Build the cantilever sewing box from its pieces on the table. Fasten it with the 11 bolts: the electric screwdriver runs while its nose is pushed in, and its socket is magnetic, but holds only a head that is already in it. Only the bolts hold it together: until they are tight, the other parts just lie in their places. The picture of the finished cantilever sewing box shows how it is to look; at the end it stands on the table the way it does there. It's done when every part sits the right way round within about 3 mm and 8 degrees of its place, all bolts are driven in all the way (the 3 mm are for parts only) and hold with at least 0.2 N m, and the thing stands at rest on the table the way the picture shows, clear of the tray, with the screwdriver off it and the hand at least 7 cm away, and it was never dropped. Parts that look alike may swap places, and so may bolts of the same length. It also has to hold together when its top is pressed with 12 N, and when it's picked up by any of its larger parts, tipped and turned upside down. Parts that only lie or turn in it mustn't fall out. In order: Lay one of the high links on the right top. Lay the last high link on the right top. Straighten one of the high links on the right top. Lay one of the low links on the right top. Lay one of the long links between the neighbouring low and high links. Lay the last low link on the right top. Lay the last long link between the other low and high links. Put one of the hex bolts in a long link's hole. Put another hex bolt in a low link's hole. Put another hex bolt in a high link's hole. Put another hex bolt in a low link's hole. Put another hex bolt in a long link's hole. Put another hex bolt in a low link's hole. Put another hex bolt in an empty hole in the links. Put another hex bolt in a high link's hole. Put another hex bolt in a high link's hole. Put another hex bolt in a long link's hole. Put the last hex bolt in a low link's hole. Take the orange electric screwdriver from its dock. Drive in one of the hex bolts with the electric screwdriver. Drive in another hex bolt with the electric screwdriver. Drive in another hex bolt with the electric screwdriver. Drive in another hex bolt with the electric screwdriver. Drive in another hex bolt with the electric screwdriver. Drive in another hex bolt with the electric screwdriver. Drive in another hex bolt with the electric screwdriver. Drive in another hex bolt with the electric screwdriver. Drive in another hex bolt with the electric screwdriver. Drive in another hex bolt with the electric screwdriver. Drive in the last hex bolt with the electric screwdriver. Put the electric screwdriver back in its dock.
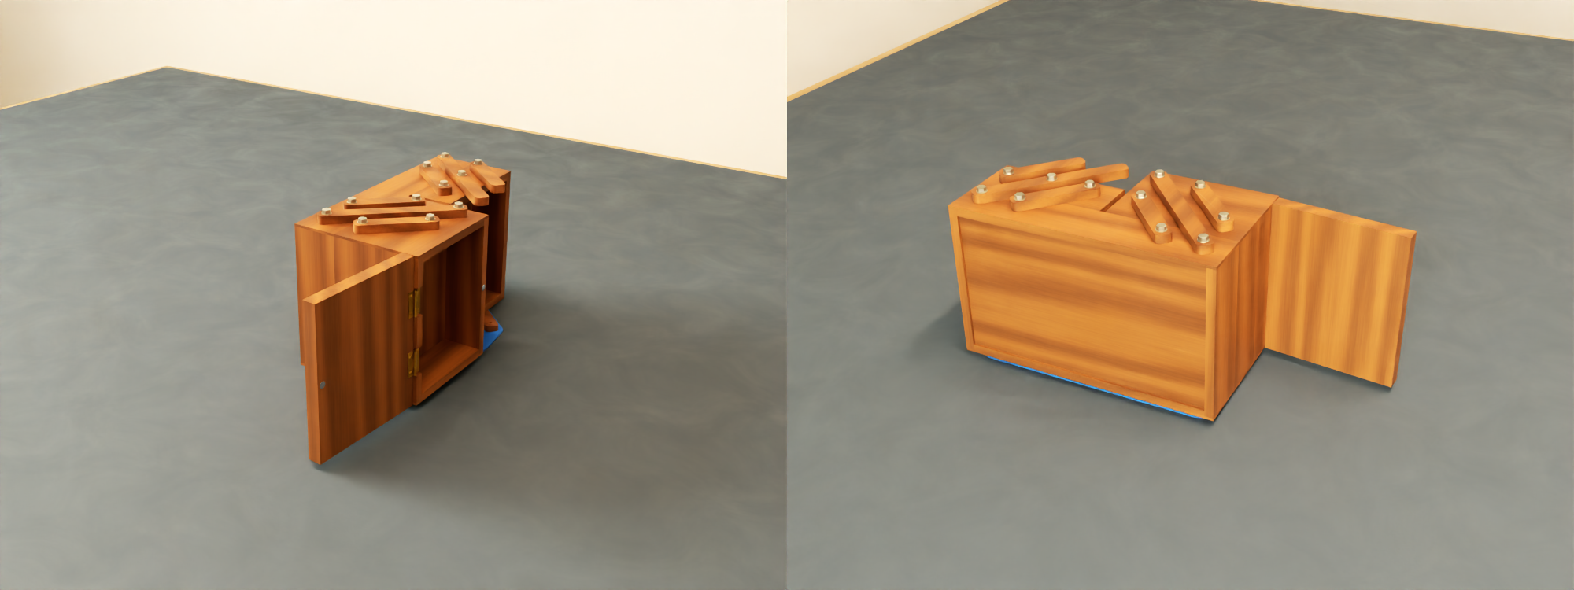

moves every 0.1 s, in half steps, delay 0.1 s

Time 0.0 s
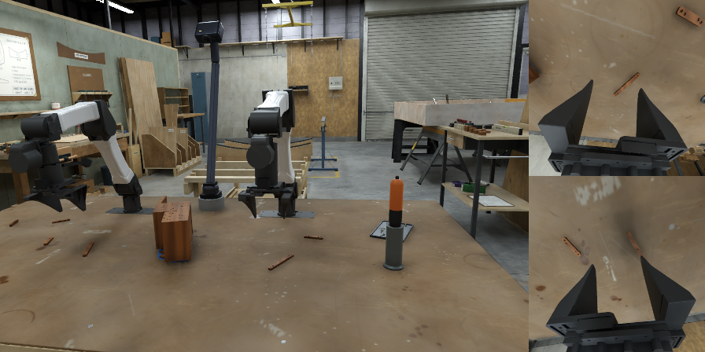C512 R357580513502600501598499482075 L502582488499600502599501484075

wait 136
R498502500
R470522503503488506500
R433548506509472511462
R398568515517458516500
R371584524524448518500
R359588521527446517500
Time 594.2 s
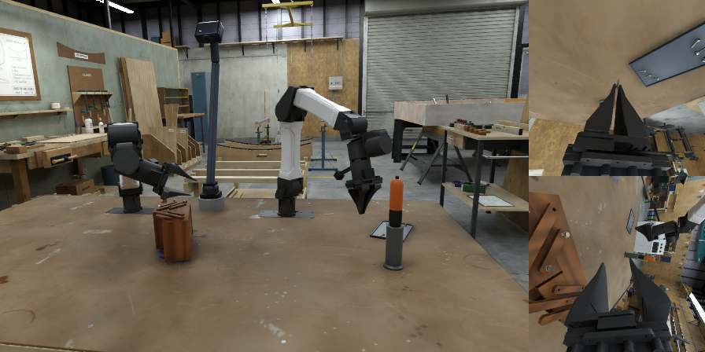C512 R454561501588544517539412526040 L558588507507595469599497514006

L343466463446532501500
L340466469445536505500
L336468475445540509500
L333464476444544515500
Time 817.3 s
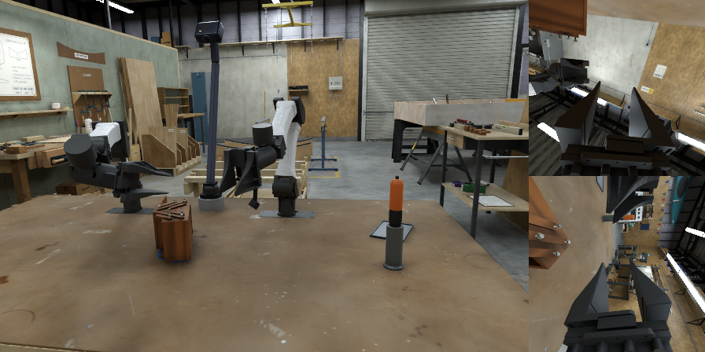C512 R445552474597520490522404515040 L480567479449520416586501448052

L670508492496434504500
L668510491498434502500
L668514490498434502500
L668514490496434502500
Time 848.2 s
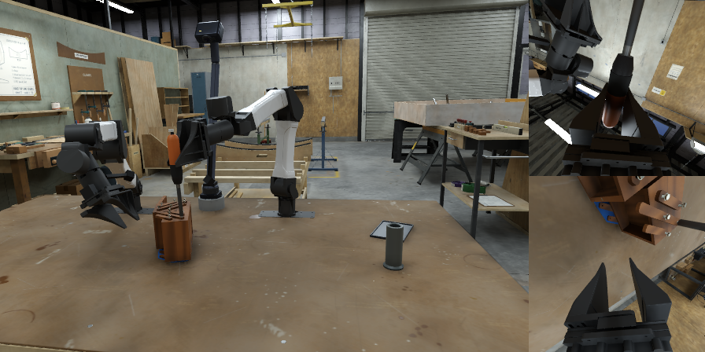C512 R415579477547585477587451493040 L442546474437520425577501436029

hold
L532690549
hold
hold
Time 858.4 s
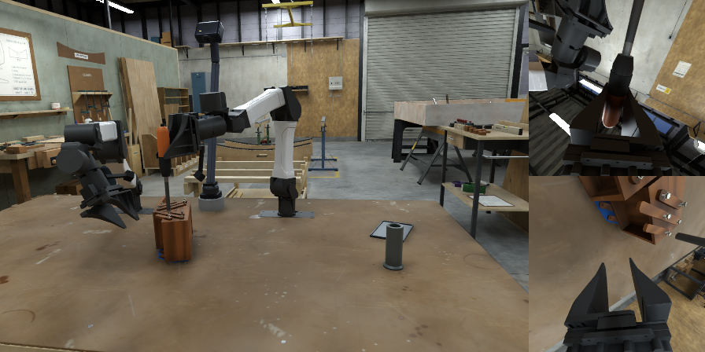C512 R415579477547585477587451492040 L436541474434514426575503434029

L489468491
hold
L491466491
hold
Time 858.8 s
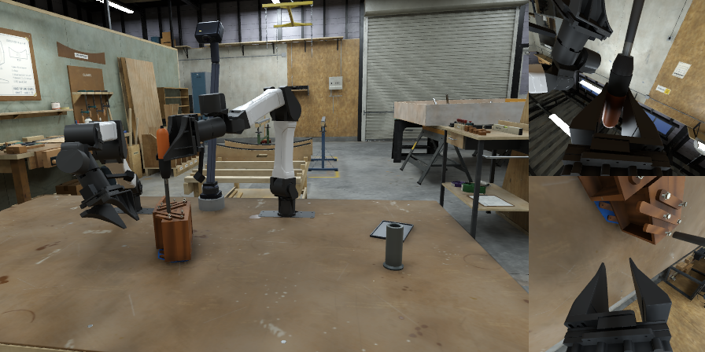C512 R415579477547585477587451492040 L435541473434514426575503434029

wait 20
L493462489485500509500
L495462487485498507500
L495464486486498505500
L493470487487498505500
L491476489491500507500
L487480493495502510500
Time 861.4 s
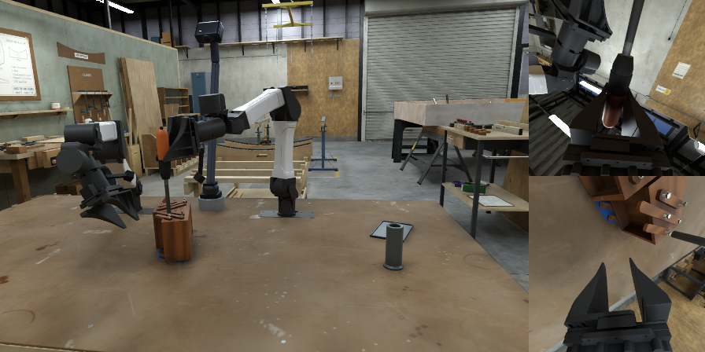C512 R415579477547585477587451492040 L435542473435515426575502434029

L488476499497502510500
L493466505497502512500
L501460506495502510500
L508460501490498503500
L512460499488498501500
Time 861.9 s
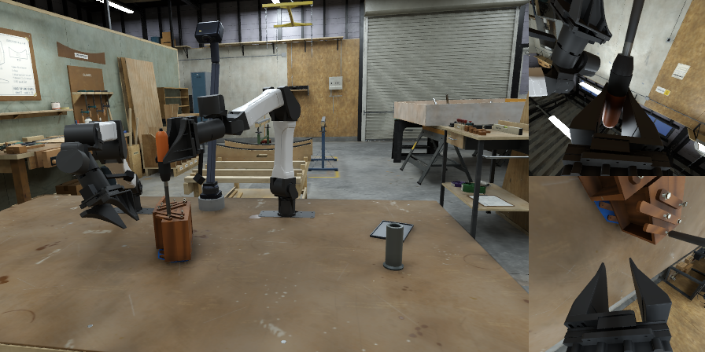C512 R415579477547585477587451492040 L435543473435516426575502434029

L510460499488498499500
L506460503490498503500
L499460510495502510500
L495460512499502512500
L497460512
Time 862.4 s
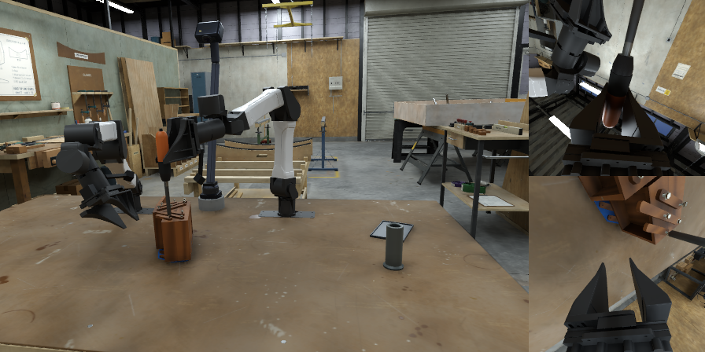C512 R415579477547585477587451492040 L435543473435516426575502434029

L501460510495502510500
L508460503492498503500
L512460501488496499500
L512460501
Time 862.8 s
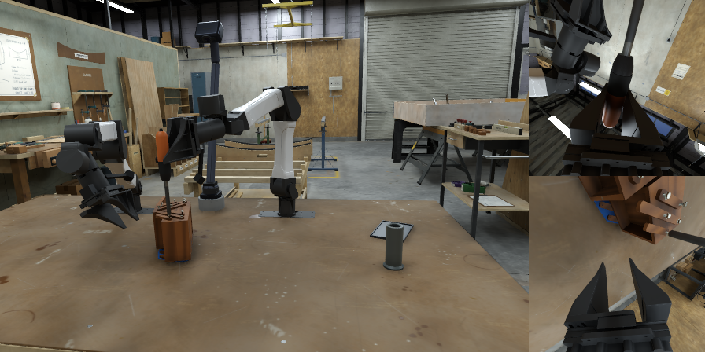C512 R415579477547585477587451492040 L435543473435516426575502434029

L508460505492498503500
L501460510497502510500
L499460510
L501460508495502508500
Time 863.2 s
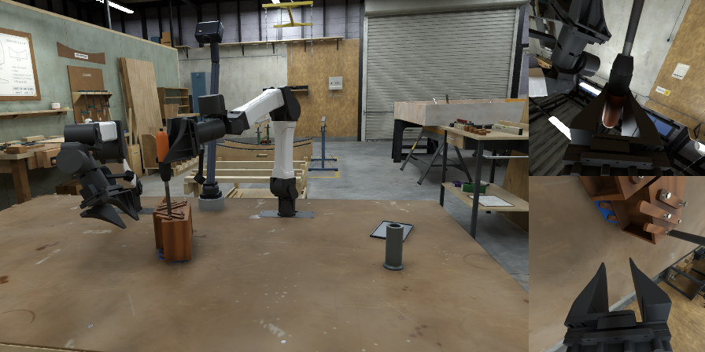C512 R415579477546585477587451492040 L436543473435516426575502434029

L503460506493500507500
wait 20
L503452506491500507500
L502426504485500515500
L502406502478500518500
L502404502
hold
hold
L500412502
L498430498483500514500
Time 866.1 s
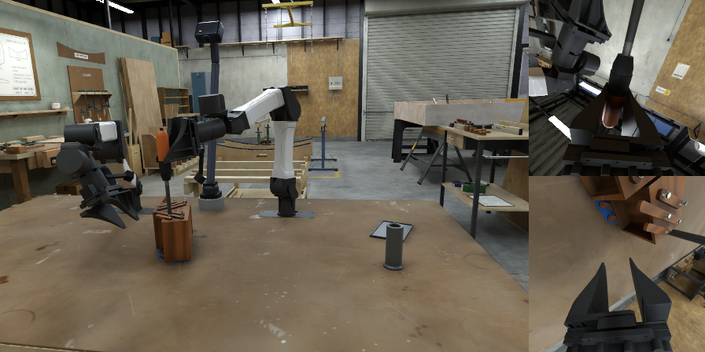C512 R415579477546585477587451492040 L436543473435516426575502434029

L496444496485500513500
L497446494
hold
hold
L496446496
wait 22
L494448495487500513500
L489454493491502515500
L487458491
L489462491491500511500
L491468489491500509500
L493474485489498505500
L498478484488498501500
L499486484490498499500
L497488486492498499500
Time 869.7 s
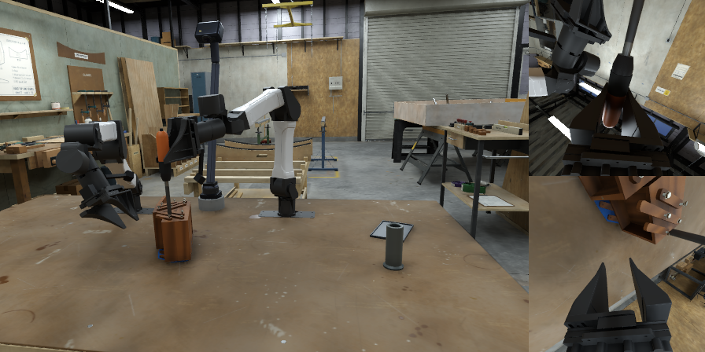C512 R415579477546585477587451492040 L436543473435516426575502434029

L491488493499502508500
L484488499503504512500
hold
L488490495501502508500
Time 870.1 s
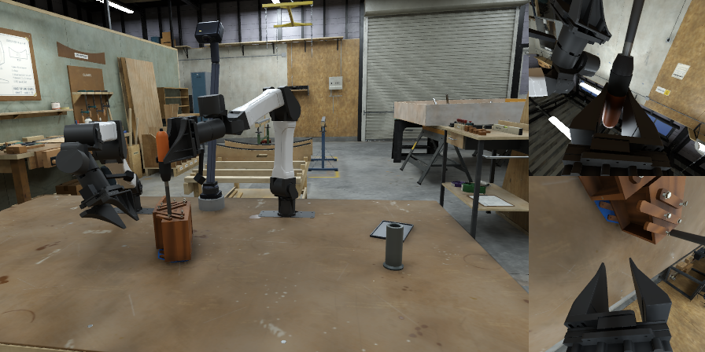C512 R415579477546585477587451492040 L436543473435516426575503434029

L497490488494498501500
L501492484488496495500
L504492482
L499492486492498497500
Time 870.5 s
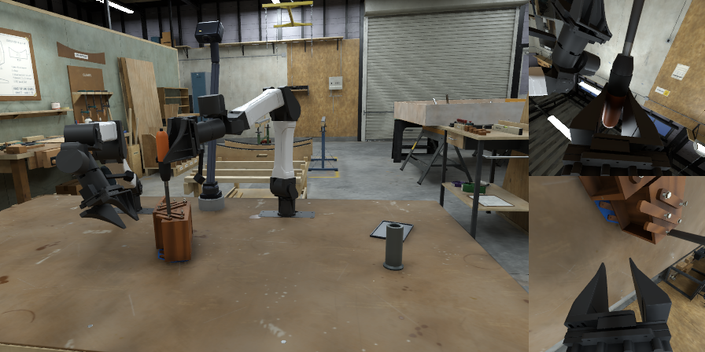C512 R415579477546585477587451492040 L436543473435516426575502434029

L491490493499502506500
L486490499503504510500
L484492501505504513500
L488492495501502508500
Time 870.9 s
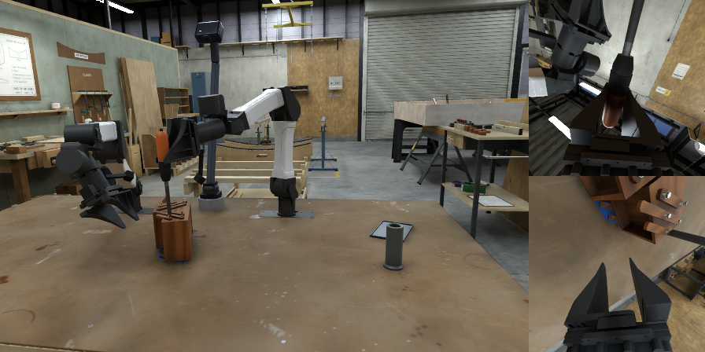C512 R415579477546585477587451492040 L435543473435516426575502434029

L497492488494498501500
L501494484490496495500
hold
L499494488494498499500
